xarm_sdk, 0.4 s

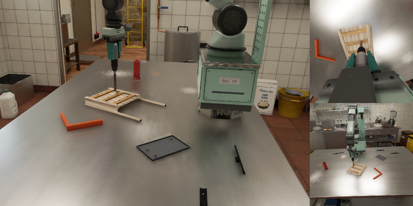R 473 -40 209, 1 -1 -100, -43 -90 1, 34. Camera 167 1158 469, 9 -93 -36, -99 -11 3
arm.set_servo_cartesian([472.6, -39.8, 209.4, 179.6, -0.9, -25.3])
arm.set_gripper_position(307)

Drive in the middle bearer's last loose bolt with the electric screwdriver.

arm.set_servo_cartesian([466.7, -36.2, 206.3, 180.0, -0.5, -25.3])
arm.set_gripper_position(0)
